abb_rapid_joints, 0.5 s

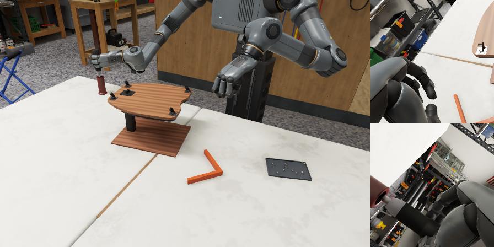R joints -2 50 -26 89 -43 -68 22, 510 -556 949, -2 -99 -12, 100 -1 -7, 27, tips 17 24 123, 25 67 124, 6 67 125, -14 67 121. L joints 14 49 -12 122 43 -79 21, 559 262 1041, 0 0 -100, -96 27 0, 0, tips 17 -35 107, 25 -58 109, 6 -44 75, -13 -40 67. Torso joints 741. Base. Camera 1197 638 1406, -64 -55 -54, -66 75 2
T_ROB_R: MoveAbsJ [-2.2,50.3,-26.0,89.2,-43.2,-68.1,22.3], vmax, fine, tool0;
T_ROB_R: g_MoveTo 26.8;
T_ROB_R: Set_thumb [17.4,23.7,123.5];
T_ROB_R: Set_index [25.3,66.7,124.4];
T_ROB_R: Set_middle [5.6,67.3,124.7];
T_ROB_R: Set_ring [-14.3,66.6,121.1];
T_ROB_L: MoveAbsJ [13.5,48.5,-11.7,121.8,42.5,-78.6,21.0], vmax, fine, tool0;
T_ROB_L: g_MoveTo 0.0;
T_ROB_L: Set_thumb [17.1,-35.0,107.3];
T_ROB_L: Set_index [24.9,-57.8,108.6];
T_ROB_L: Set_middle [5.6,-44.0,74.6];
T_ROB_L: Set_ring [-13.1,-40.4,66.7];
Set_torso [741.3];
Set_base [0.0,0.0,0.0];

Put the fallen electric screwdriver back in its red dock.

T_ROB_R: MoveAbsJ [-1.7,49.3,-26.9,86.9,-44.4,-67.6,23.8], vmax, fine, tool0;
T_ROB_R: g_MoveTo 12.2;
T_ROB_R: Set_thumb [21.2,60.7,109.4];
T_ROB_R: Set_index [24.3,45.4,116.7];
T_ROB_R: Set_middle [5.6,57.1,121.3];
T_ROB_R: Set_ring [-16.3,63.3,120.2];
T_ROB_L: MoveAbsJ [13.4,48.5,-11.6,121.8,42.5,-78.6,20.9], vmax, fine, tool0;
T_ROB_L: Set_thumb [17.1,-35.4,107.3];
T_ROB_L: Set_index [24.7,-57.2,108.6];
T_ROB_L: Set_middle [5.6,-44.1,74.5];
T_ROB_L: Set_ring [-13.2,-40.5,66.5];
Set_base [-0.1,0.0,0.0];
